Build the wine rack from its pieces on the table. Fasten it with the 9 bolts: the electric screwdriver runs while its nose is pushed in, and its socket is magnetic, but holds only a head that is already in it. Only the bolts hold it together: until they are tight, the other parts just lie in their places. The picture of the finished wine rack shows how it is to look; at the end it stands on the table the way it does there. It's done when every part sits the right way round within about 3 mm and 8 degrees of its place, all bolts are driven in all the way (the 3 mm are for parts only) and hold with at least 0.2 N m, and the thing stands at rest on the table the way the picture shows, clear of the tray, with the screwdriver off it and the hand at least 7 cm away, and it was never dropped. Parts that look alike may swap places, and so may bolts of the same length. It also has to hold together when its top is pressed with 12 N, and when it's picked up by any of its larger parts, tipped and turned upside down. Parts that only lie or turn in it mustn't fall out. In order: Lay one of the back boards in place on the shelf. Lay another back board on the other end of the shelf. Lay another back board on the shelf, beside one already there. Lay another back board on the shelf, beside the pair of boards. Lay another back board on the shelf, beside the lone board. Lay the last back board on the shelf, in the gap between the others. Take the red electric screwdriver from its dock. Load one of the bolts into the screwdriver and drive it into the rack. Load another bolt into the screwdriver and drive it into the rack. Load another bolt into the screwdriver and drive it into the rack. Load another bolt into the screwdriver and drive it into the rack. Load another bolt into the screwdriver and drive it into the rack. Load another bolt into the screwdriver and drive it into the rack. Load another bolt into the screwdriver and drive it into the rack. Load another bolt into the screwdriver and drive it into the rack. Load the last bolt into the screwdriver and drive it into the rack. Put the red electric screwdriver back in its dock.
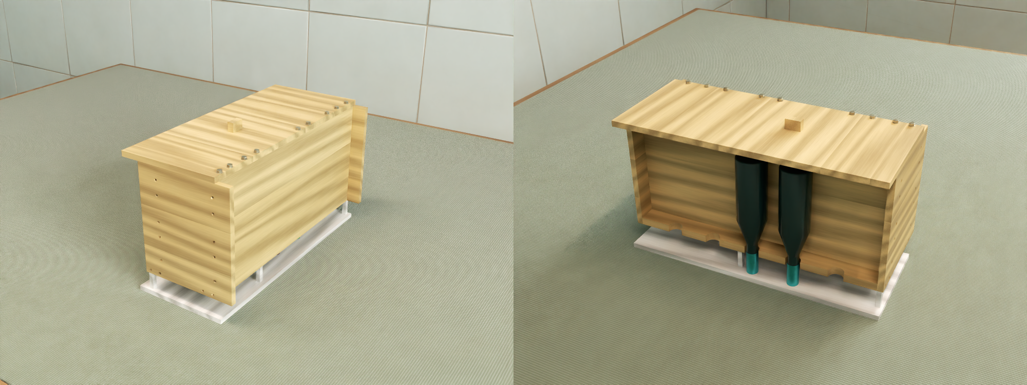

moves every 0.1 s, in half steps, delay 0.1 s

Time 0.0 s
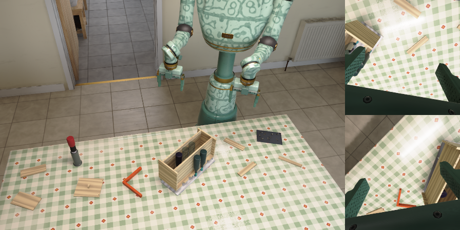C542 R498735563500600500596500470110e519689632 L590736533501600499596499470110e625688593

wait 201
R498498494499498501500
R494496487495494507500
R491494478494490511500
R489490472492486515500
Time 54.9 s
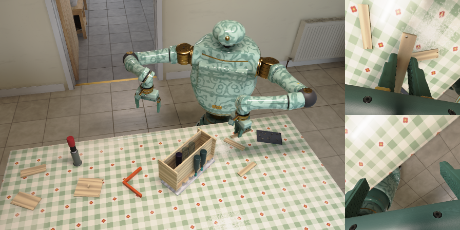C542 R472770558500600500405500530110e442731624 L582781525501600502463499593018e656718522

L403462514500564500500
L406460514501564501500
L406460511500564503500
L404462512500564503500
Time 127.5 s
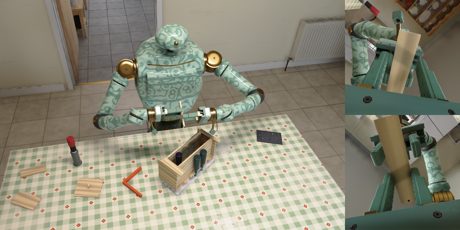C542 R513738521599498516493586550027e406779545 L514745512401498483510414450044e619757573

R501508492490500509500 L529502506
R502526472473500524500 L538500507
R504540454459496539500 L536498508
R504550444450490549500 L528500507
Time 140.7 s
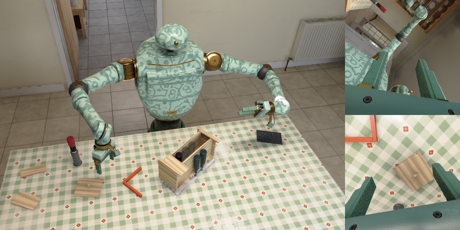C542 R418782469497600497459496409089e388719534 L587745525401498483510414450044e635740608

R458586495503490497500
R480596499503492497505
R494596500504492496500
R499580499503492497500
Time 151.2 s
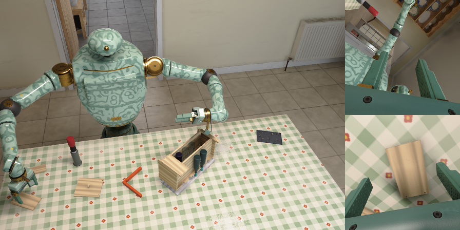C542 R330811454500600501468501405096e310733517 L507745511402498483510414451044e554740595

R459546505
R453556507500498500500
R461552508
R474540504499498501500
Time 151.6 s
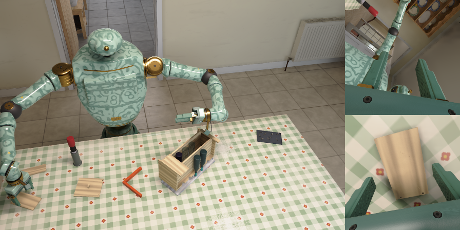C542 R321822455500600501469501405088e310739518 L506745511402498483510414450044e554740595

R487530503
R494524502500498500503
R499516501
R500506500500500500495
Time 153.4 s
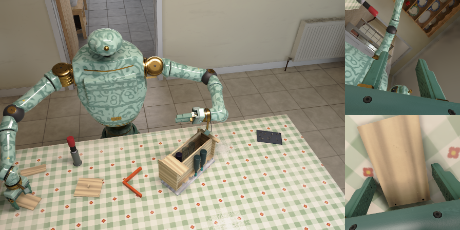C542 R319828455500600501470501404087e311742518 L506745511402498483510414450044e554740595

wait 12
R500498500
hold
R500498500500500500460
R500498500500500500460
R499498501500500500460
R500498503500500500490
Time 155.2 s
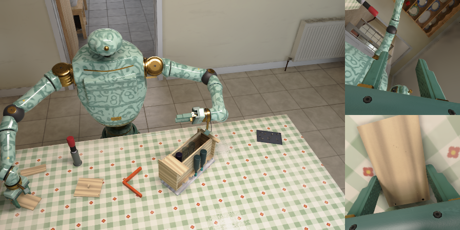C542 R319828455500600501470501404069e311742518 L506745511402498483510414450044e554740595

R500498500500500500490
R500498500500500500490
hold
hold
hold
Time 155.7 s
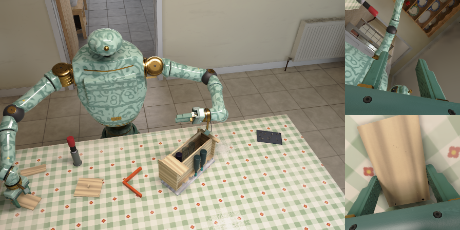C542 R319828455500600501470501404069e311742518 L506745511402498483510414450044e554740595

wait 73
R500494500
R500478500
R508460503500502500500
R526444509500506500500
R549438513500508500500
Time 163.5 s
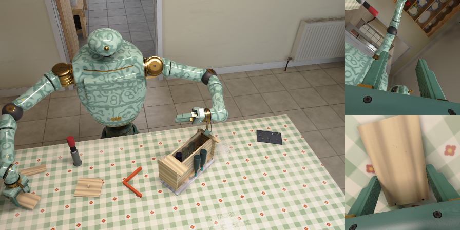C542 R321822455500600501469501405069e308737519 L506745511402498483510414450044e554740595

R568448517500508500500
R582458518501510499500
R590462517501510499500
R594464516501508499500
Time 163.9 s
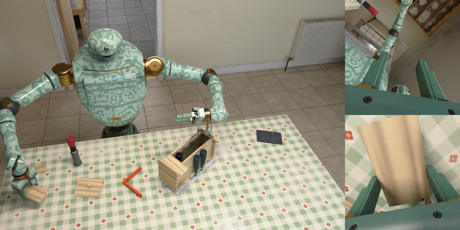C542 R336811458500600500463500407069e308732518 L506745511402498483510414450044e554740595

R597466519500508500500
R597466519500510500500
R595466520501510499500
R595466520501508499500
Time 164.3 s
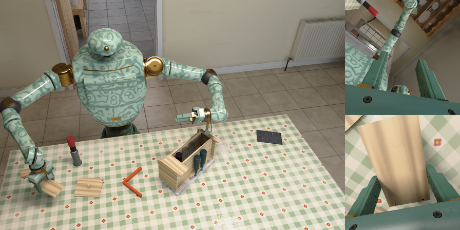C542 R360803462500600501456501410069e314730514 L506745511402498483510414450044e554740595

R595466520500508500500
R592464520500508500500
R588460521500508500500
R586460522501510499500
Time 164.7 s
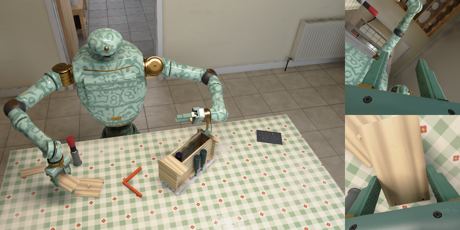C542 R380795466500600501450500413069e323727508 L507745511402498483510414450044e554740595

R588464518501510499500
R591466516500508500500
R594466516499508499500
R595466517499508499500
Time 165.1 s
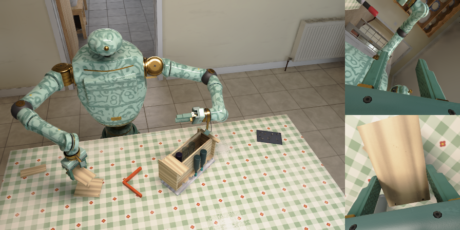C542 R400788469500600501444501417069e336724503 L507745511402498483510414450044e554740595

R595466517500510500500
R597466519500510500500
R592466520499508499500
R589468520499508499500
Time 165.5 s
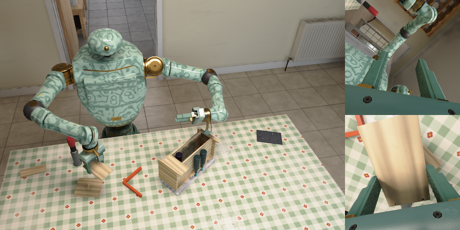C542 R421781473500600501438501421069e353721500 L507745511402498483510414450044e554740595

R591466518500508500500
R592466517500510500500
R592464520499510499500
R584466522499508499500
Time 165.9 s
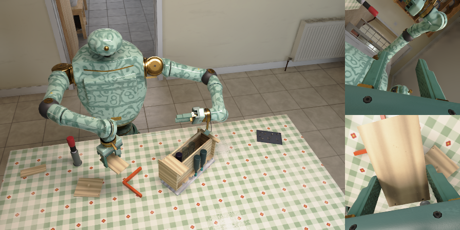C542 R438775476500600501434501425069e372717501 L507745511402498483510414450044e554740595

R568474520499506499500
R547484514
R522492507500502500500
R505496503
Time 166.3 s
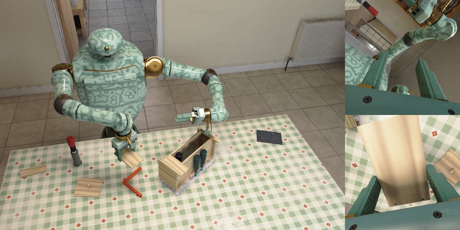C542 R451770479500600501431501428069e383715504 L507745511402498483510414450044e554740595

hold
R500498500499500499500
hold
hold
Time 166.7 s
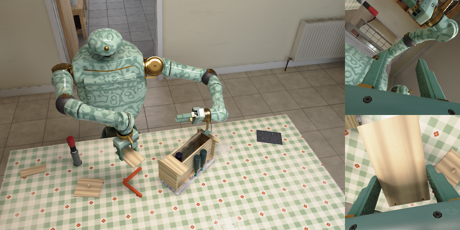C542 R452770479501600501430501428069e383715504 L507745511402498483510414450044e554740595

hold
B500501500
B500506500
B500514500
B500522501
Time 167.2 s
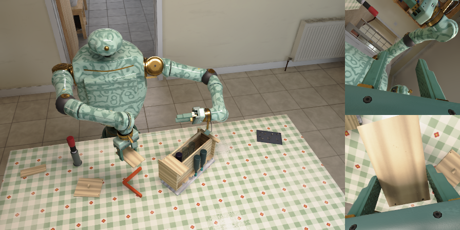C542 R453770479501600501430501428069e386715505 L508745511402499483510414450044e557740595

B500529501
B500535501
B500541501
B499546501
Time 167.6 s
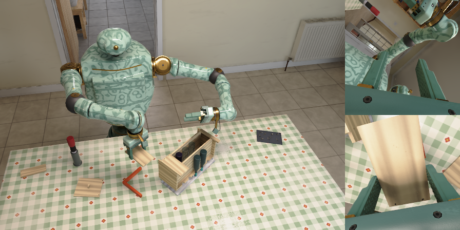C542 R469770482501600501431501428069e400715507 L524745514402498482510414450044e571740598

B499550502
R500498503 B500552502
B500552502
B500551501
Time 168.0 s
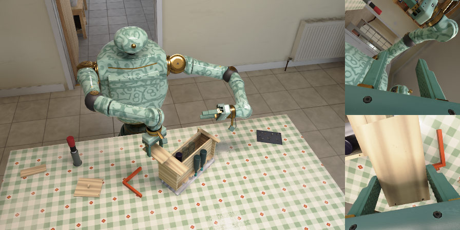C542 R489770486501600501431501428069e422715511 L543745518402498482511414451044e593740603

B500549501
B500546502
B500541502
B500535501
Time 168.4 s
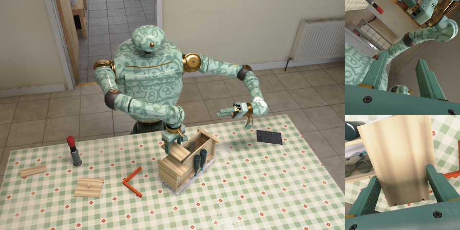C542 R510770490501600501431501427069e442715515 L564745522402498481511414451044e612740607

B500529501
B500522501
B500513500
hold
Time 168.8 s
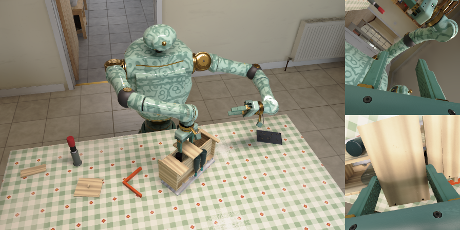C542 R521770492501600501432501427069e452715516 L576745525402498481511414451044e622740609

hold
hold
hold
hold
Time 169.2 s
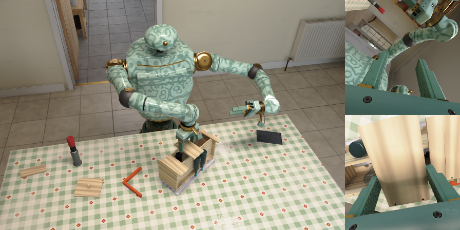C542 R521770492501600501431501427069e452715516 L576745525402498481511414451044e622740609

hold
hold
hold
hold
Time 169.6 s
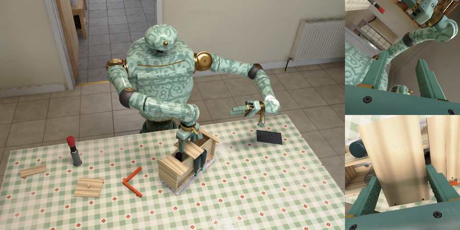C542 R521770492501600501432501427069e452715516 L576745525402498481511414451044e622740609

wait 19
R497508500
R496520498
R497534497
R499542499
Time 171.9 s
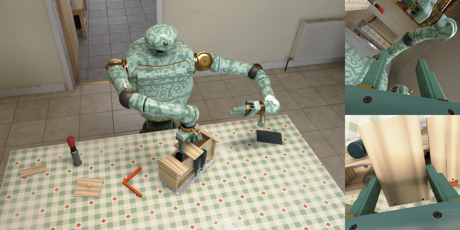C542 R521773492501600501432501427069e451718516 L576745525402498481511414451044e622740609

R499540499
R497530500
R497516500
hold
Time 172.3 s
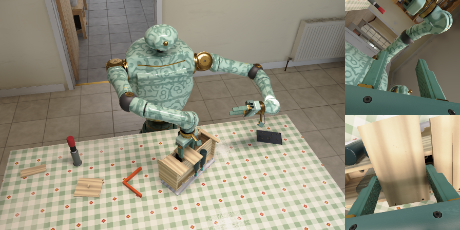C542 R521781491501600501432501427069e451722516 L576745525402498481511414451044e622740609

hold
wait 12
R496504504
R488510511
R487512512501502501500
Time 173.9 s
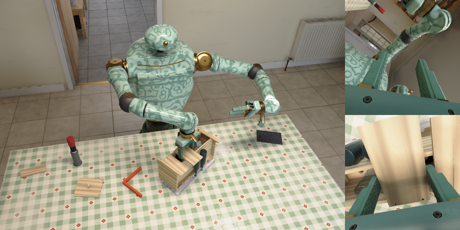C542 R520782492501600501431501427069e450722515 L576745525402498481511414451044e622740609

R490514509
R494514505
R497512503
R500506503
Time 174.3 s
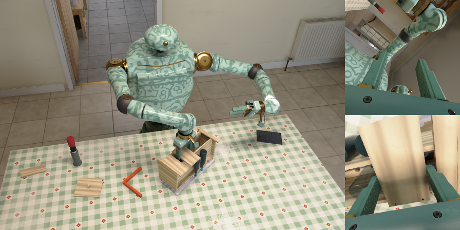C542 R518785493500600501431501428069e448724515 L576745525402498481511414451044e622740609

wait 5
R500500500
hold
hold
R500500500500500500514
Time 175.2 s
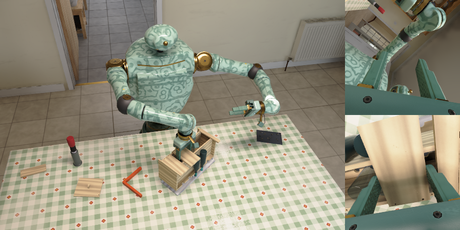C542 R518785493500600501431501428069e448724515 L576745525402498481511414451044e622740609

R500500500500500500506
hold
hold
hold
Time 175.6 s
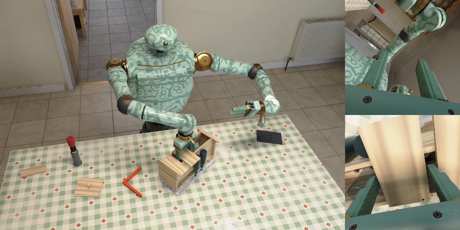C542 R518785493500600501431501428075e449724515 L576745525402498481511414451044e622740609

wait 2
R503498497496500504500
R505494493491500508500
R508490491490500509500
R508490491490500509500
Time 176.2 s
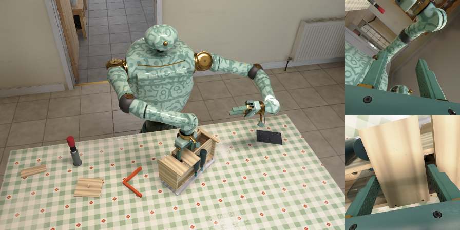C542 R520784492494600495431493428075e452722516 L576745525402498481511414451044e622740609

R503492495493500507500
hold
R495498497
R493500493
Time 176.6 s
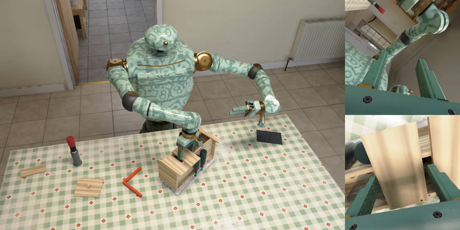C542 R519784491492599493431490428075e454721517 L576745525402498481511414451044e622740609

R491500490
R488500489
R488500492
R493500495
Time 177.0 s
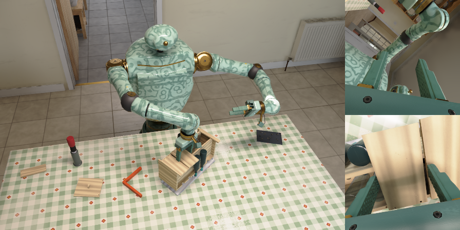C542 R517784489492599493431490428075e453721516 L576745525402498481511414451044e622740609

R496498496
R497498497
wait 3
R501498504
hold
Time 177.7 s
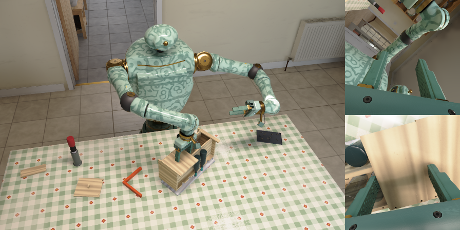C542 R517784488492599493431490428075e452721516 L576745525402498481511414451044e622740609

hold
R501500501
hold
hold
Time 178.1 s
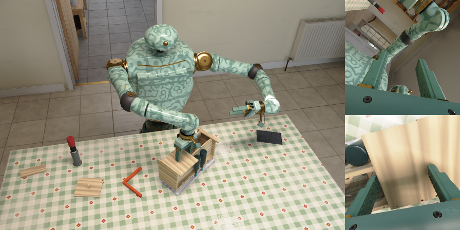C542 R517784489492599493431490428075e453721516 L576745525402498481511414451044e622740609

hold
R499498501
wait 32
R500496500
R499482501
R494464502500496500500
R464458505501490499500
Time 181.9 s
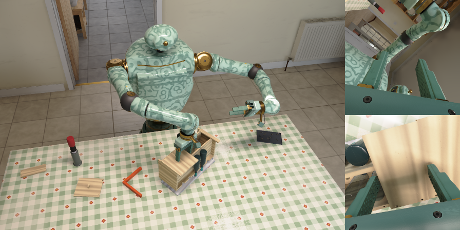C542 R517780489492599493432490427075e452719516 L576745525402498481511414451044e622740609

R427466508503484500500
R403478511503480500500
R396488512503478500500
R396494515504478502500
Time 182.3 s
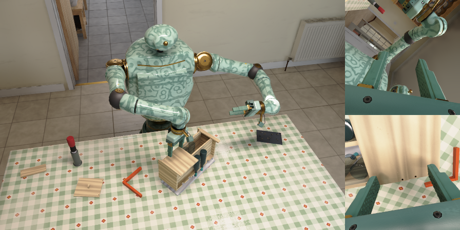C542 R502775491494600493441491420075e431714512 L576745525402498481511414451044e622740609

R396496515504478502504
R394494516506480500500e393498509
R393490517506480500500
R391490516504478502497
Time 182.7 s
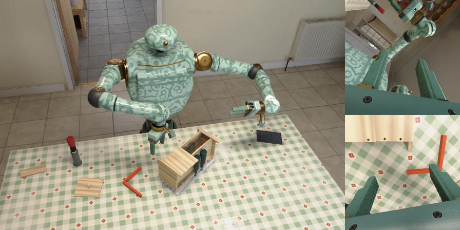C542 R479774494495600495454493411079e408712515 L576745525402498481511414451044e622740609

R393492515504478502500
R394492516503480500500
R394494516503480500500
R391494516504478502500
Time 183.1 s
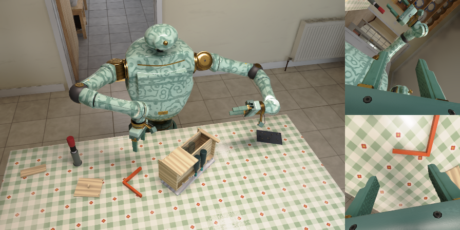C542 R456772498496600495469494405076e387711523 L576745525402498481511414451044e622740609

R390494514504478502500
R393492515504478502504
R394490516503478500500
R396490515503478500500
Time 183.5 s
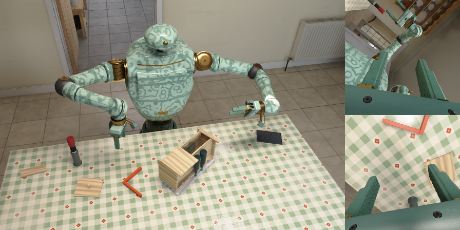C542 R433770501497600496485496401080e369712538 L576745525402498481511414451044e622740609

R393490515504480502500
R391492516504480502500
R390494517503478500500
R391494519503478500503
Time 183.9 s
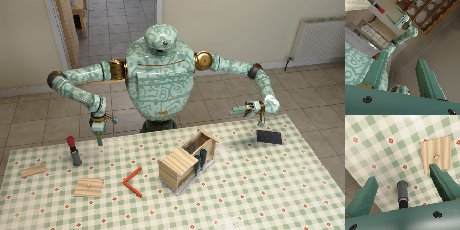C542 R410768505498600498501498400080e357717555 L576745525402498481511414451044e622740609

R391492516503480500500
R393494515503480500496
R394496513503478500500
R396498515503478500500
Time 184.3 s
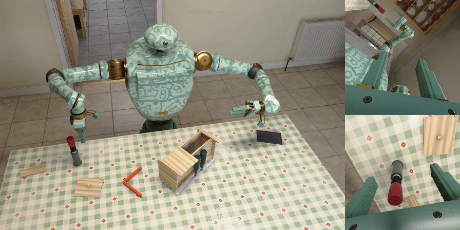C542 R387767508500600499517499401079e351725569 L576745525402498481511414451044e622740609

R398496515501480501500e490532543
R411496514501482501500
R426496510501486501500
R454498506503492503500
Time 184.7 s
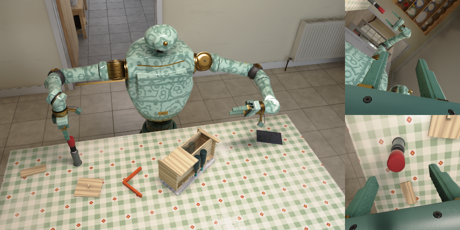C542 R367766511501600500531499405079e349730577 L576745525402498481511414451044e622740609

R481498503
R497500500501500501500
R500500500
R499500501500500500500
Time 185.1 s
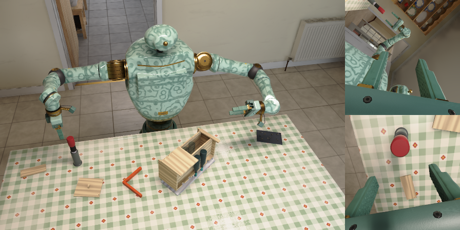C542 R364766512500600501533501406079e349730578 L576745525402498481511414451044e622740609

B500498500
B500491500
B500480500
B500468500
